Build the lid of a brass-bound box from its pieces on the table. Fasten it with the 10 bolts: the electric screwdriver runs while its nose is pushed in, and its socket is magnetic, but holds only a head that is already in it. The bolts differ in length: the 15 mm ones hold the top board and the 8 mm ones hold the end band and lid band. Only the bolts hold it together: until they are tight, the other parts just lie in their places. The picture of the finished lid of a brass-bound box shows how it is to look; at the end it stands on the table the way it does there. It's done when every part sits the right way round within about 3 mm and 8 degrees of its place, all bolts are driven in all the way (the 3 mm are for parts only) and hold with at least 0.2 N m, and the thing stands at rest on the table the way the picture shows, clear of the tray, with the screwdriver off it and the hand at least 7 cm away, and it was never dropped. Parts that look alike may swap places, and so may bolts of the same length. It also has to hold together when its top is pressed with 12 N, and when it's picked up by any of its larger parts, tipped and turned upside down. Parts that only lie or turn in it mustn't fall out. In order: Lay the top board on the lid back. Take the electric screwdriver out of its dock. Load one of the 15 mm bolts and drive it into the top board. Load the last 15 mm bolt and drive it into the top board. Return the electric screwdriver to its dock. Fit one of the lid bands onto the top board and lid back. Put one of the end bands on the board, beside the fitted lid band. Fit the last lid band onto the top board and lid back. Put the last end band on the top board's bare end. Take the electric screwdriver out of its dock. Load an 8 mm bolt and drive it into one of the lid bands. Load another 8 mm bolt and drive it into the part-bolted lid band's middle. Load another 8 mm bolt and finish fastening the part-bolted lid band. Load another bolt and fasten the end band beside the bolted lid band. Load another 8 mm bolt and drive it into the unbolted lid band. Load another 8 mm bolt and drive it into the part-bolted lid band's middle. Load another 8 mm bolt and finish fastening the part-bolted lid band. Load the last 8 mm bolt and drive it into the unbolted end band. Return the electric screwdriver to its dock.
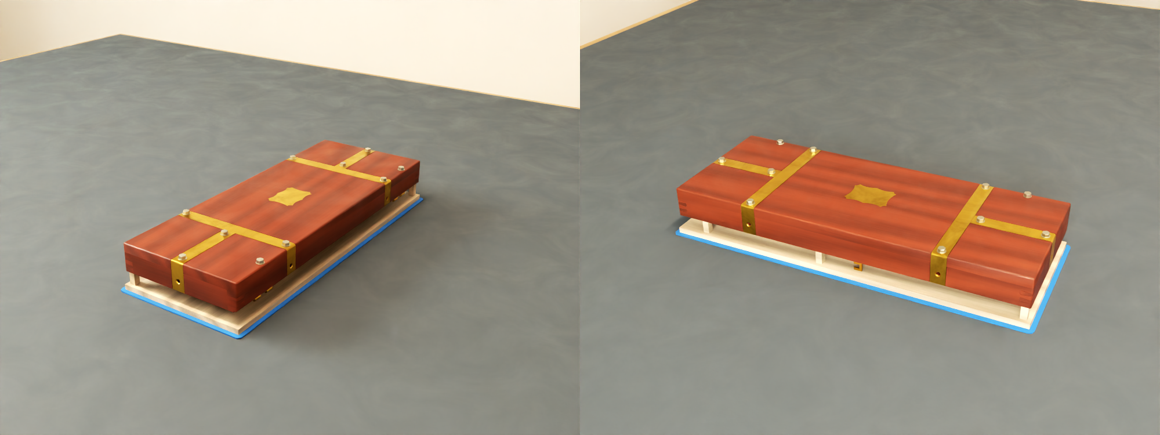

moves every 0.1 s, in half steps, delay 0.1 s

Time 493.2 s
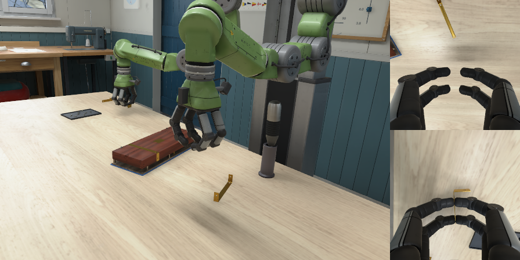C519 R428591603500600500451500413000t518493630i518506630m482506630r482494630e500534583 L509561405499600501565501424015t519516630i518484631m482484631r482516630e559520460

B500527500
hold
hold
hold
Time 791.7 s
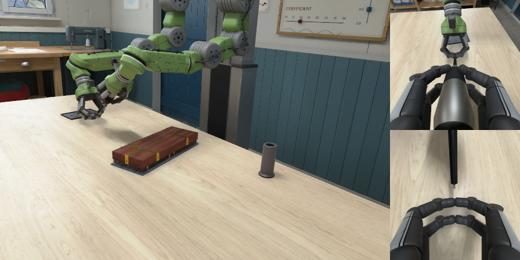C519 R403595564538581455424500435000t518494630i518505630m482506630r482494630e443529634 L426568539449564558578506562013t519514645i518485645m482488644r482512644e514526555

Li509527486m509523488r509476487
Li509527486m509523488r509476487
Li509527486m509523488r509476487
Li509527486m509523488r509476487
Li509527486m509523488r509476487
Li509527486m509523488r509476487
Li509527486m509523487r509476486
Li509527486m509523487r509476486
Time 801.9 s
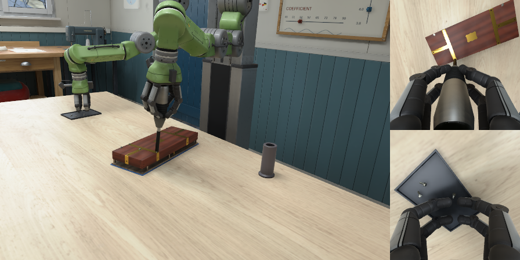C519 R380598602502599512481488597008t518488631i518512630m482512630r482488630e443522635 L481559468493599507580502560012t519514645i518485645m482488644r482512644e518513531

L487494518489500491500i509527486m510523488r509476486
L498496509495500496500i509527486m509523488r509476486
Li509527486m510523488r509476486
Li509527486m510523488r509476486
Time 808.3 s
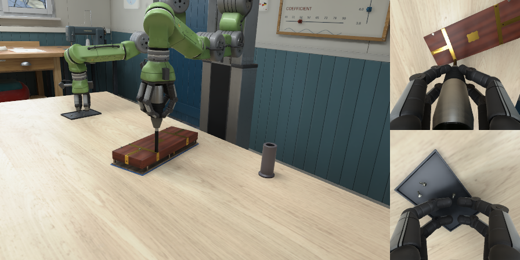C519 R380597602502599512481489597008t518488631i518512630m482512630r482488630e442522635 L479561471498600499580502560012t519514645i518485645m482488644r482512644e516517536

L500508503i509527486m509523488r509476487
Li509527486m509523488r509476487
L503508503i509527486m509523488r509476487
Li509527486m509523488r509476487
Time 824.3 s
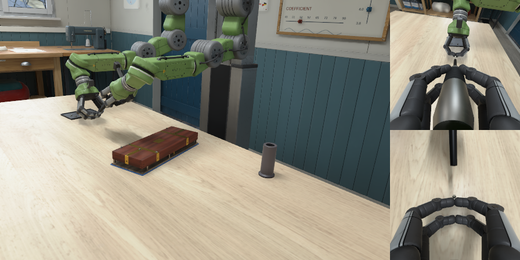C519 R403595565538581455424500436000t518493631i518506630m482506631r482494630e444533634 L430568534445555563570490570012t519514645i518485645m482488644r482512644e515524551

L479494530508478467500i509526487m509522489r509476487
L481498525505482476500i509526487m509522489r509476487
L485506524503490487500i509526487m509522489r509476487
L489510519i509526487m509522489r509476487
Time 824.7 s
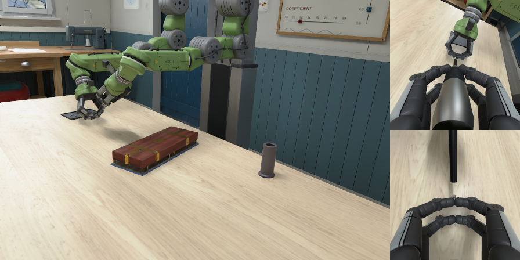C519 R402595565538581455424500436000t518493631i518506630m482506631r482494630e444533634 L425568540449563558556473578012t519514645i518485645m482488644r482512644e513521555

L494508513i509526487m509522489r509476487
L496504507500500500500i509526487m509522489r509476487
R502498501 L498502506i509526487m509522489r509476487
Li509526487m509522489r509476487
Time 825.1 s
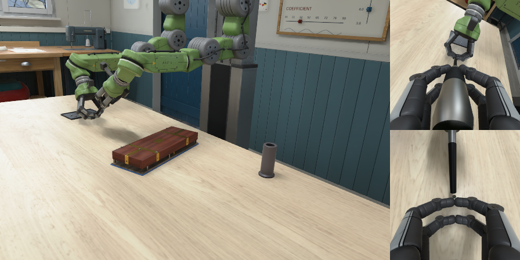C519 R402595565538581455424500436000t518493631i518506630m482506631r482494630e444533634 L423570542450563559555472578012t519514645i518485645m482488644r482512644e512522556

Li509526487m509522489r509476487
Li509526487m509522489r509476487
Li509526487m509522489r509476487
Li509526487m509522489r509476487
Li509526487m509522489r509476487
Li509526487m509522489r509476487
Lt497481491i509526487m509522489r509476487
Li509526487m509522489r509476487
Li509526487m509522489r509476487
Li509526487m509522489r509476487
Li509526487m509522489r509476487
Li509526487m509522489r509476487
Li509526487m509522489r509476487
Li509526487m509522489r509476487
Li509526487m509522489r509476487
L502498501i509526487m509522489r509476487
Li509526487m509522489r509476487
L499500502i509526487m509522489r509476487
Li509526487m509522489r509476487
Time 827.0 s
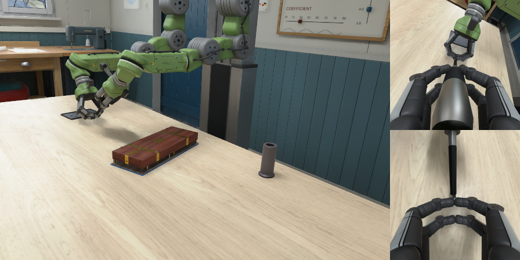C519 R402595565538581455424500436000t518493631i518506630m482506631r482494630e444533634 L423570543450563559555472578012t519514645i518485645m482488644r482512644e512522556

Li509526487m509522489r509476487
L502496501i509526487m509522489r509476487
L502498501503496497500i509526487m509522489r509476487
L502498501504492493500i509526487m509522489r509476487
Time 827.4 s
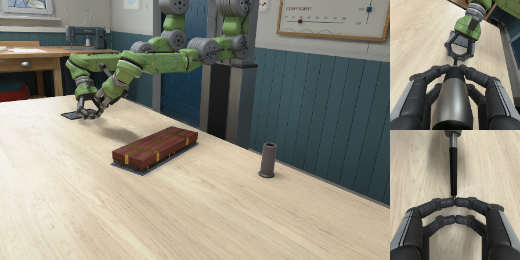C519 R402595565538581455424500436000t518493631i518506630m482506631r482494630e444533634 L422571543450563559555472578012t519514645i518485645m482488644r482512644e512522556

L502498501502494494500i509526487m509522489r509476487
L500498503i509526487m509522489r509476487
L500498503495506506500i509526487m509522489r509477487
L502498501488514514500i509526487m509522489r509477487
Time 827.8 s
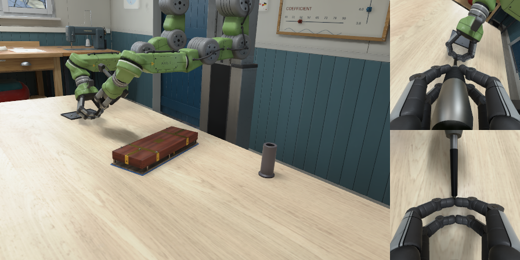C519 R402595565538581455424500436000t518493631i518506630m482506631r482494630e444533634 L422571543450564558551468580012t519513645i518485645m482488644r482512644e512522556

Rt500502499i500497499m500497498 L503498503488516514500i509526487m509522489r509477487
L503498503492510509500i509526487m509522489r509477487
L503498503500500500500i509526487m509522489r509477487
L503498503508490491500i509526487m509522489r509477487
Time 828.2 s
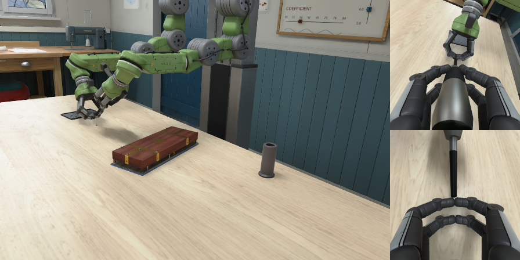C519 R402595565538581455424500436000t518494630i518506630m482506630r482494630e444533634 L422571543450564558561478576012t519514645i518485645m482488644r482512644e512523556

L502496501508490491500i509526487m509522489r509477487
Li509526487m509522489r509477487
Li509526487m509522489r509477487
Li509526487m509522489r509477487
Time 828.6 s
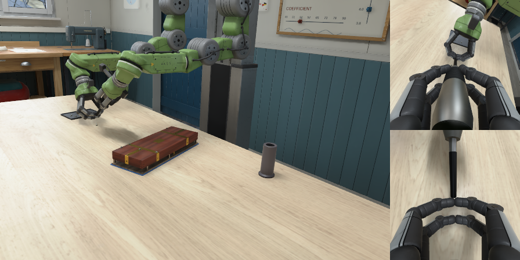C519 R402595565538581455424500436000t518494630i518506630m482506630r482494630e444533634 L422572543450564558556472578012t519514645i518485645m482488644r482512644e512523556

L504496498i509526487m509522489r509477487
L505492497i509526487m509522489r509477487
L508488494i509526487m509522489r509477487
L509488492i509526487m509522489r509477487
L511486491i509526487m509522489r509477487
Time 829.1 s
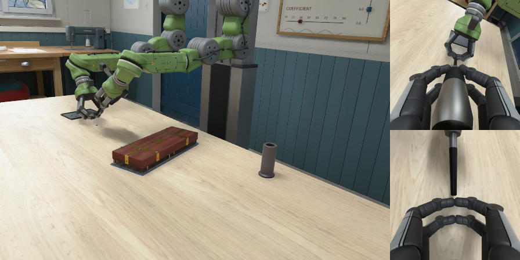C519 R402595565538581455424500436000t518494630i518506630m482506630r482494630e444533634 L423571542450564558556472578012t519514645i518485645m482488644r482512644e512522556

L512484489i509526487m509522489r509477487
L511484491i509526487m509522489r509477487
L508490494i509526487m509522489r509477487
L505494497i509526487m509522489r509477487
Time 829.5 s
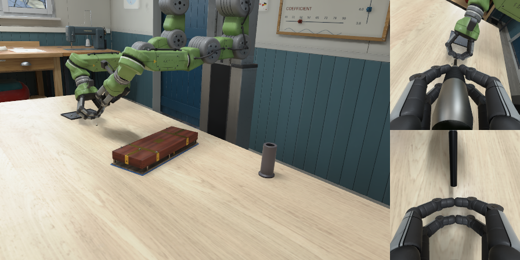C519 R402595565538581455424500436000t518494630i518506630m482506630r482494630e444533634 L424568540450564558556472578012t519514645i518485645m482488644r482512644e513521555

Li509526487m509522489r509477487
Li509526487m509522489r509477487
Li509526487m509522489r509477487
Li509526487m509522489r509477487
Li509526487m509522489r509477487
Li509526487m509522489r509477487
Li509526487m509522489r509477487
Li509526487m509522489r509477487
Li509526487m509522489r509477487
Li509526487m509522489r509477487
Li509526487m509522489r509477487
Li509526487m509522489r509477487
Li509526487m509522489r509477487
Li509526487m509522488r509477487
Li509526487m509522488r509477487
Li509526487m509522488r509477487
Li509526487m509522488r509477487
Li509526487m509522489r509477488
Li509526487m509522489r509477488
Li509526487m509522488r509477487
Li509526487m509522488r509477487
Li509526487m509522488r509477487
Li509526487m509522489r509477488
Li509526487m509522489r509477488
Li509526487m509522488r509477487
Li509526487m509522488r509477487
Li509526487m509522488r509477487
Li509526487m509522489r509477488
Li509526487m509522489r509477488
Li509526487m509522488r509477487
Li509526487m509522488r509477487
Li509526487m509522488r509477487
Li509526487m509522489r509477488
Li509526487m509522489r509477488
Li509526487m509522488r509477487
Li509526487m509522488r509477487
Li509526487m509522488r509477487
Li509526487m509522489r509477488
Li509526487m509522489r509477488
Li509526487m509522488r509477487
Li509526487m509522488r509477487
Li509526487m509522488r509477487
Li509526487m509522489r509477488
Li509526487m509522489r509477488
Li509526487m509522488r509477487
Li509526487m509522488r509477487
Li509526487m509522488r509477487
Li509526487m509522488r509477487
Li509526487m509522489r509477488
Li509526487m509522489r509477488
Lt497481490i509526487m509522488r509477487
Li509526487m509522488r509477487
Li509526487m509522488r509477487
Li509526487m509522488r509477487
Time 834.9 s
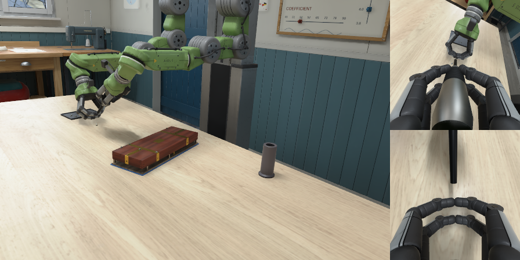C519 R402595565538581455424500436000t518494630i518506630m482506630r482494630e444533634 L425568540450564558556472578012t519513645i518485645m482488644r482512644e513521555

Li509526487m509522488r509477487
Li509526487m509522488r509477487
Li509526487m509522489r509477488
Li509526487m509522489r509477488
Li509526487m509522488r509477487
Li509526487m509522488r509477487
Li509526487m509522488r509477487
Li509526487m509522488r509477487
Li509526487m509522488r509477487
Li509526487m509522489r509477488
Li509526487m509522489r509477488
Li509526487m509522488r509477487
Li509526487m509522488r509477487
Li509526487m509522488r509477487
Li509526487m509522489r509477488
Li509526487m509522489r509477488
Li509526487m509522488r509477487
Li509526487m509522488r509477487
Li509526487m509522488r509477487
Li509526487m509522489r509477488
Li509526487m509522489r509477488
Li509526487m509523488r509477487
Li509526487m509523488r509477487
Li509526487m509523488r509477487
Li509526487m509522488r509477487
Li509526487m509522488r509477487
Li509526487m509522488r509477487
Li509526487m509523489r509477488
Li509526487m509523489r509477488
Li509526487m509523488r509477487
Li509526487m509523488r509477487
Li509526487m509523488r509477487
Li509526487m509523488r509477487
Li509526487m509523488r509477487
Li509526487m509523488r509477487
Li509526487m509523488r509477487
Li509526487m509523488r509477488
Li509526487m509523488r509477488
Li509526487m509523488r509477488
Li509526487m509523488r509477487
Li509526487m509523488r509477487
Li509526487m509523488r509477487
Li509526487m509523488r509477488
Li509526487m509523488r509477488
Li509526487m509523488r509477488
Li509526487m509523488r509477488
Li509526487m509523488r509477488
Li509526487m509523488r509477488
Li509526487m509523488r509477487
Li509526487m509523488r509477487
Li509526487m509523488r509477488
Li509526487m509523488r509477488
Li509526487m509523488r509477488
Li509526487m509523488r509477488
Li509526487m509523488r509477487
Li509526487m509523488r509477487
Li509526487m509523488r509477488
Li509526487m509523488r509477488
Li509526487m509523488r509477487
Li509526487m509523488r509477487
Li509526487m509523488r509477487
Li509526487m509523488r509477488
Li509526487m509523488r509477488
Li509526487m509523488r509477487
Li509526487m509523488r509477487
Li509526487m509523488r509477487
Li509526487m509523488r509477487
R503494500502500501500t500501499i500498499m500498499r500502499 L507494498i509526487m509523488r509477487
R504488498506500505500t500498500i500502500m500502500r500498500 L514492491i509526487m509523488r509477487
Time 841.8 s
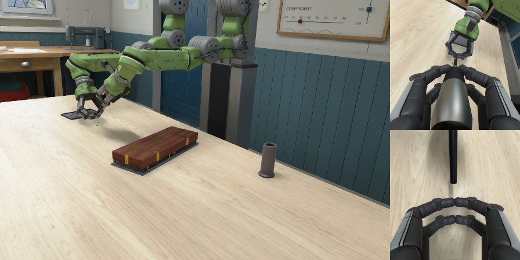C519 R402595565538581455424500436000t518494630i518506630m482506630r482494630e444533634 L425568540450564558556472578012t519513645i518485645m482488644r482511644e513521555

R508478494512500510500t500494500i500506500m500506500r500494500 L524486476i509526487m509523487r509477487
R513470488520500517500t500494500i500507500m500507500r500493500 L538480459i509526487m509523487r509477487
R517470483527500524500t500495500 L549474447i509526487m509523487r509477487e510496477
R519476482532500528500 L555472439i509526487m509523488r509477487
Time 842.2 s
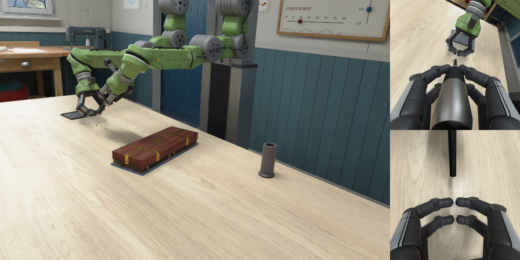C519 R404591564532587462423500436005t518489630i518510630m482511630r482489630e446532633 L429565534450564558556472578012t519513645i518485645m482488644r482511644e514519553

R520490483535500527500r500499500 L556470435i509526487m509523488r509477488
R519502482535500530500i500501500 L559468432i509526487m509523488r509477487e509488463
R517516483533500529500 L556468435i509526487m509523488r509477487
R517528486529500525500 L553470442i509526487m509523488r509477487e507488464
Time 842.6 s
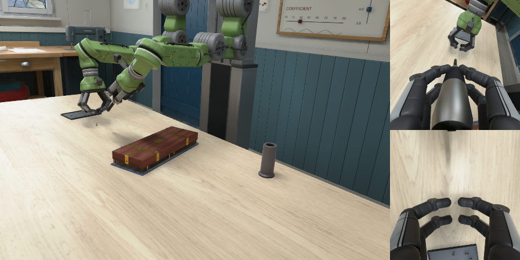C519 R407589560512598485423500436011t518486630i518513630m482514631r482486631e451530627 L441560520449564558556472578012t519513645i518485645m482488644r482511644e517517547

R513530488521500518500e508494467 L541474456500500500500i509526487m509523488r509477487
R509532492514500512500 L528486474i509526487m509523488r509477487e503498479
R504522495506500508500e500498484 L515490486i509526487m509523488r509477487
R503518503 Li509526487m509523488r509477487
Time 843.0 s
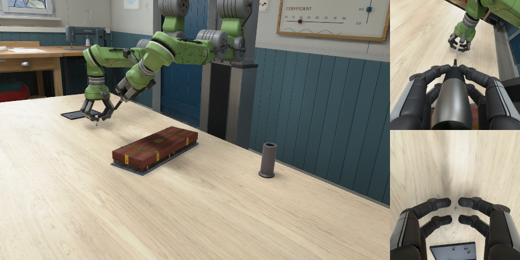C519 R409595557498600502423500436011t518486630i518513630m482514631r482486631e453530620 L450555510449563558556472578012t519513645i518485645m482488644r482511644e519515541

R500504503 Li509526487m509523488r509477487
R500504506 L502498504i509526487m509523488r509477487
Li509526487m509523488r509477487
Li509526487m509523488r509477487
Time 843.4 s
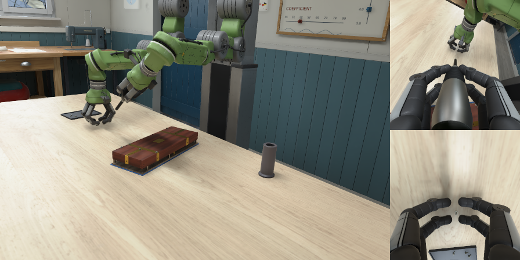C519 R410598557496600503423499436011t518486630i518513630m482514631r482486631e454531619 L451555509449563558555472578012t519513645i518485645m482488644r482511644e519515540

Li509526487m509523488r509477487
Li509526487m509523488r509477487
Li509526487m509523488r509477487
Li509526487m509523488r509477487
Li509526487m509523488r509477487
Li509526487m509523488r509477487
Li509526487m509523488r509477487
Li509526487m509523488r509477487
Li509526487m509523488r509477487
Li509526487m509523488r509477487
Li509526487m509523488r509477487
Li509526487m509523488r509477487
Li509526488m509523488r509477488
Li509526488m509523488r509477488
Li509526487m509523488r509477487
Li509526487m509523488r509477488
Li509526487m509523488r509477488
Li509526487m509523488r509477488
Li509526487m509523488r509477488
Li509526487m509523488r509477488
Li509526487m509523488r509477488
Li509526487m509523488r509477488
Li509526487m509523488r509477488
Li509526487m509523488r509477488
Li509526487m509523488r509477488
Li509526487m509523488r509477488
Li509526487m509523488r509477488
Li509526487m509523488r509477488
Li509526487m509523488r509477488
Lt498482491i509526487m509523488r509477488
Li509526487m509523488r509477488
Li509526487m509523488r509477488
Li509526487m509523488r509477488
Li509526487m509523488r509477488
Li509526487m509523488r509477488
Li509526487m509523488r509477488
Li509526487m509523488r509477488
Li509526487m509523488r509477488
Li509526487m509523488r509477488
Li509526487m509523488r509477488
R500500503 Li509526487m509523488r509477488
R500504503 Li509526487m509523488r509477488
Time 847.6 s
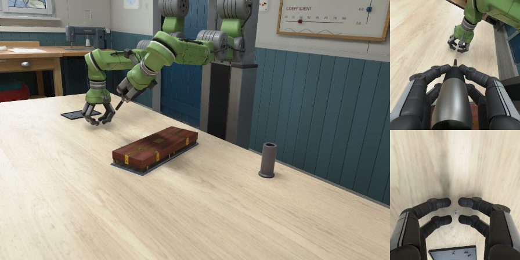C519 R409598557496600503423499436011t518486630i518513630m482514631r482486631e454531620 L451555509449564558555472578012t519513645i518485645m482488644r482511644e519515540

R500506503 Li509526487m509523488r509477488
R500506503 Li509526487m509523488r509477488
R500506503 Li509526487m509523488r509477488
R499506502 Li509526487m509523488r509477488
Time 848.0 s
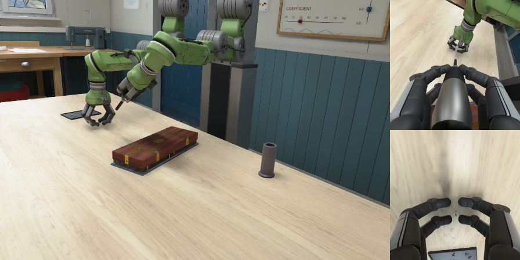C519 R409599557497600503423499436011t518486630i518513630m482514631r482486631e453531619 L451555509449564558555472578012t519513645i518485645m482488644r482511644e519515540

R499504502 Li509526487m509523488r509477488
Li509526487m509523488r509477488
Li509526487m509523488r509477488
Li509526487m509523488r509477488
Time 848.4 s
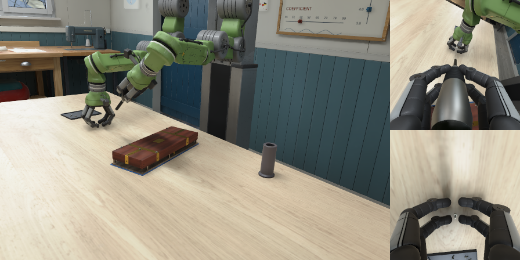C519 R409601557497600503423499436011t518486630i518513630m482514631r482486631e453531619 L451555509449564558555472578012t519513645i518485645m482488644r482511644e519515540

Li509526487m509523488r509477488
Li509526487m509523488r509477488
Rt500504500i500496500m500496500r500504500 Li509526487m509523488r509477488
Rt500505500i500495500m500495500r500505500 Li509526487m509523488r509477488
Rt500505500m500495500r500505500 Li509526487m509523488r509477488
Rt500504500i500495500m500495500r500505500 Li509526487m509523488r509477488
Rt500503500i500495500m500495500r500505500 Li509526487m509523488r509477488
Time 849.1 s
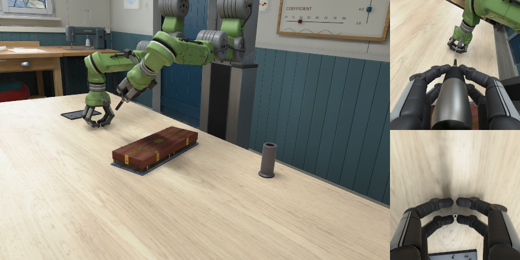C519 R409601557496600503423499436003t518491630i518509630m482510631r482491631e453531619 L451555509449564558555472578012t519513645i518485645m482488644r482511644e519515540

Rt500503500 Li509526487m509523488r509477488
Rt500499500i500499499m500498499r500502499 Li509526487m509523488r509477488
Rt500500499i500498498m500497498r500503498 Li509526487m509523488r509477488
Li509527487m509523488r509477488
Rt500501499m500497498r500503498 Li509527487m509523488r509477488
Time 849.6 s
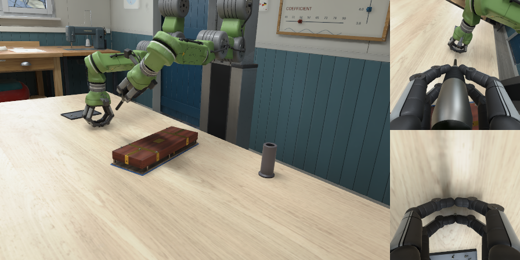C519 R409600557496600503423499436000t518492630i518506630m482507631r482493631e453531619 L451555509449564558555472578012t519513645i518485645m482488644r482511644e519515540

Li509527487m509523488r509477488
Li509526487m509523488r509477488
Li509526487m509523488r509477488
R500498503 Li509526487m509523488r509477488
R500494503 Li509526487m509523488r509477488
R499492504495500496500 Li509527487m509523488r509477488
R499492504488500490500 Li509527486m509523488r509477487
R499492504480500483500 Li509527486m509523488r509477487
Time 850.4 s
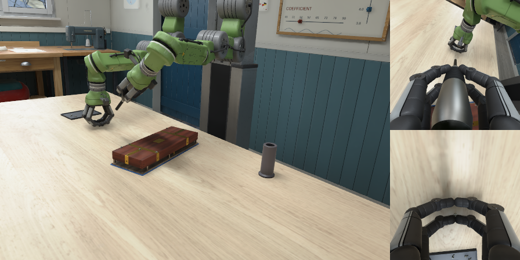C519 R409600557498600502423499436000t518492630i518506630m482507631r482493631e453531620 L451555509449563558555472578012t519513645i518485645m482488644r482511644e519515540

R499494507474498478500 Li509526486m509523488r509477487
R496494507471500475500 Li509526487m509523488r509477488
R496494507471500475500 Li509527487m509523488r509477488
R496494507471500475500 Li509526487m509523488r509477488
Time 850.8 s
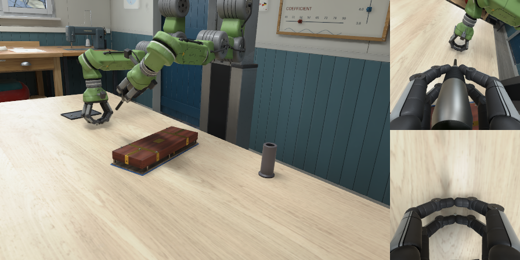C519 R409598557513598485424500436000t518492630i518506630m482507631r482493631e451532625 L451555509449563558556472578012t519513645i518485645m482488644r482511644e519515540

R496496507471500475500 Li509526486m509523488r509477487
R496496507471500475500 Li509526486m509523488r509477487
R496496507470500474500 Li509527487m509523488r509477488
R495496509468500475500 Li509526487m509523488r509477488
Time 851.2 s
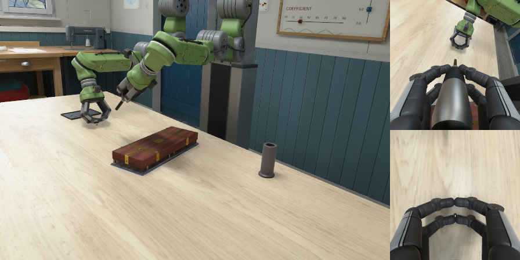C519 R408598558530589465424500436000t518492630i518506630m482507631r482493631e448533630 L451555509449564558555472578012t519513645i518485645m482488644r482511644e519515540

R495498509470500477500 Li509526487m509523488r509477488
R496498507473500476500 Li509526486m509523488r509477487
R496498507474500478500 Li509526486m509523488r509477487
R499500507479500482500 Li509526486m509523488r509477487
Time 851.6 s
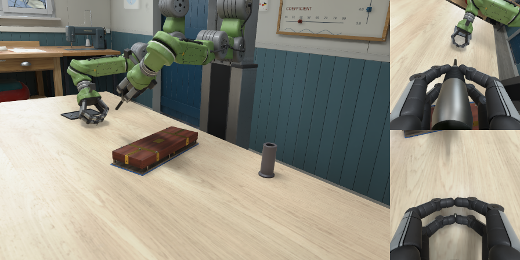C519 R407597559545572447424500435000t518492630i518506630m482507631r482493630e443535633 L451555509449564558555472578012t519513645i518485645m482488644r482511644e519515540

R500502506488500490500 Li509526487m509523488r509477488
Li509526487m509523488r509477488
Li509526487m509523488r509477488
Li509526486m509523488r509477487
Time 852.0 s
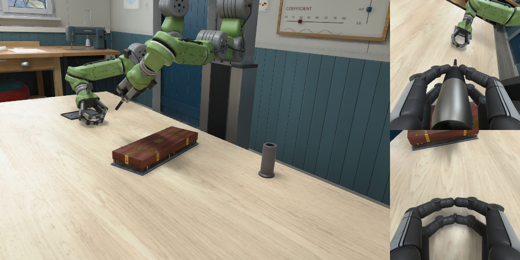C519 R407597560551562440424500435000t518492630i518506630m482507631r482493630e439535634 L451555509449564558555472578012t519513645i518485645m482488644r482511644e519515540

Li509526486m509523488r509477487
Li509526486m509523488r509477487
Li509526487m509523488r509477488
Ri500499499m500498498r500502498 Li509526487m509523488r509477488
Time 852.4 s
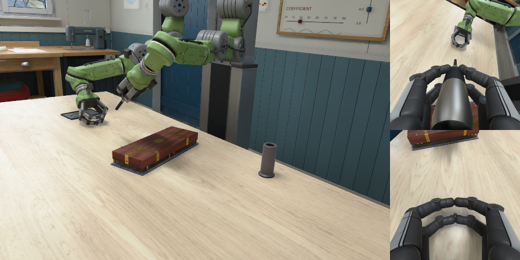C519 R407597559551562440424500435000t518492630i518506630m482507631r482493630e439535634 L451555509449564558555472578012t519513645i518485645m482488644r482511644e519515540

Rt500498500i500502500m500501499r500499499 Li509526486m509523488r509477487
R502498501t500495500i500506500m500505500r500495500 Li509527486m509523488r509477487
Rt500494501i500507501m500506501r500493501 Li509526486m509523488r509477487
Li509526486m509523488r509477487
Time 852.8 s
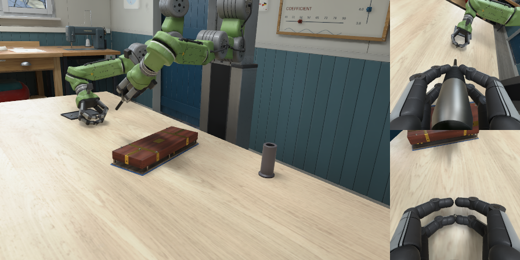C519 R407597559551562440424500435004t518489630i518509630m482509630r482491630e439535634 L451555509449564558555472578012t519513645i518485645m482488644r482511644e519515540

Rm500503500 Li509526486m509523488r509477487
Rr500499500 Li509526486m509523488r509477487
Li509526486m509523488r509477487
Li509526486m509523488r509477487
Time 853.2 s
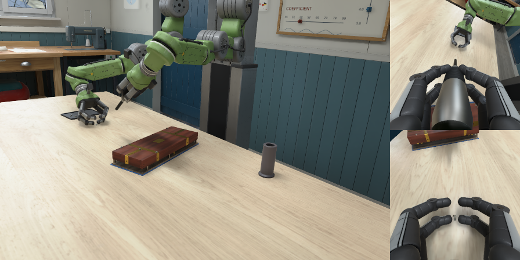C519 R407597559551562440424500435011t518486631i518513631m482513630r482487631e439535634 L451555509449564558555472578012t519513645i518485645m482488644r482511644e519515540

Li509526486m509523488r509477487
Li509526486m509523488r509477487
Li509526486m509523488r509477487
Li509526486m509523488r509477487
Li509526486m509523488r509477487
Li509527486m509523488r509477487
Li509527486m509523488r509477487
Li509526486m509523488r509477487
Li509526486m509523488r509477487
Li509526486m509523488r509477487
Li509527486m509523488r509477487
Li509527486m509523488r509477487
Li509527486m509523488r509477487
Li509526486m509523488r509477487
Li509526486m509523488r509477487
Li509527486m509523488r509477487
Li509527486m509523488r509477487
Li509527486m509523488r509477487
Li509527486m509523488r509477487
Li509527486m509523488r509477487
R502494501 Li509527486m509523488r509477487
R502490501502500501500 Li509527486m509523488r509477487
R500486503505500504500 Li509527486m509523488r509477487
R498484506511500509500t500502499i500498499m500499499r500502499 Li509527486m509523488r509477487
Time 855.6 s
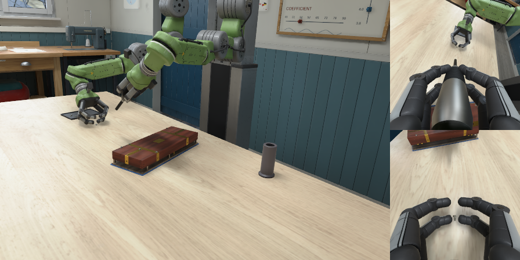C519 R407596559550563441424500435011t518486631i518513631m482513630r482487631e440535634 L451555509449564558555472578012t519513645i518485645m482488644r482511644e519515540

R498488509521500518500t500503498i500496498m500497498r500504498 Li509527486m509523488r509477487
R496492510530500526500 Li509527486m509523488r509477487
R494498510536500531500t500501500i500500501m500500501r500500501 Li509527486m509523488r509477487
R492500512541500535500 Li509527486m509523488r509477487
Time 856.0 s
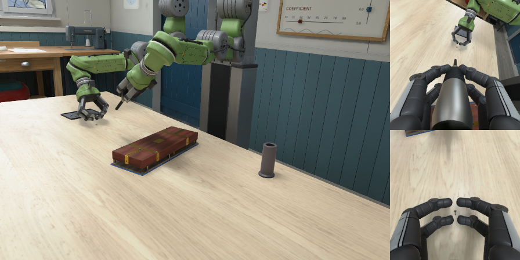C519 R405594561539579453424500436006t518489629i518510629m482511629r482490629e444533634 L451555509449564558556472578012t519513645i518485645m482488644r482511644e519515540

R492500512542500537500t500499501i500502501r500498501 Li509527486m509523488r509477487
R491500511542500537500 Li509527486m509523488r509477487
R491502511541500535500 Li509527486m509523488r509477487
R494504510538500533500 Li509527486m509523488r509477487
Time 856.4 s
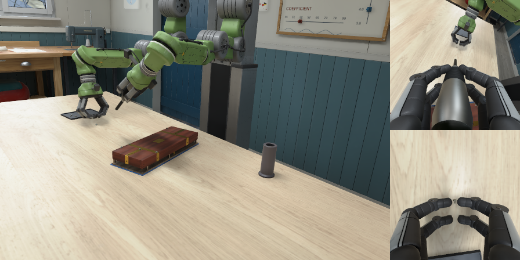C519 R403595564515597481423500436008t518488630i518512631m482512630r482488630e449531630 L451555509449564558555472578012t519513645i518485645m482488644r482511644e519515540

R495508509532500528500 Li509527486m509523488r509477487
R496508507523500520500 Li509527486m509523488r509477487
R500506506512500510500 Li509527486m509523488r509477487
R502506504505500504500 Li509527486m509523488r509477487
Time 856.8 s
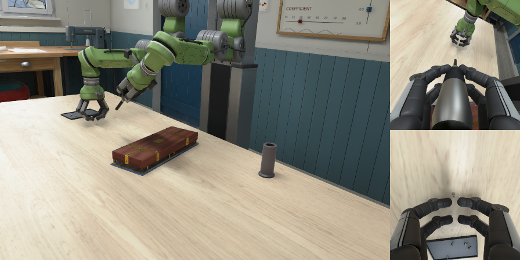C519 R401597565498600502423499436008t518488630i518512630m482512630r482488630e451531624 L451555509449564558555472578012t519513645i518485645m482488644r482511644e519515540

Li509527486m509523488r509477487
Li509527486m509523488r509477487
Li509527486m509523488r509477487
Li509527486m509523488r509477487
Li509527486m509523488r509477487
Li509527486m509523488r509477487
Li509527486m509523488r509477487
Li509527486m509523488r509477487
Li509527486m509523488r509477487
Li509527486m509523488r509477487
Li509527486m509523488r509477487
Li509527486m509523488r509477487
Li509527486m509523488r509477487
Li509527486m509523488r509477487
Li509527486m509523488r509477487
Li509527486m509523488r509477487
Li509527486m509523488r509477487
Li509527486m509523488r509477487
Li509527486m509523488r509477487
Li509527486m509523488r509477487
Li509527486m509523488r509477487
Li509527486m509523488r509477487
Li509527486m509523488r509477487
Li509527486m509523488r509477487
Li509527486m509523488r509477487
Li509527486m509523488r509477487
Lt497482491i509527486m509523488r509477487
Li509527486m509523488r509477487
Li509527486m509523488r509477487
Li509527486m509523488r509477487
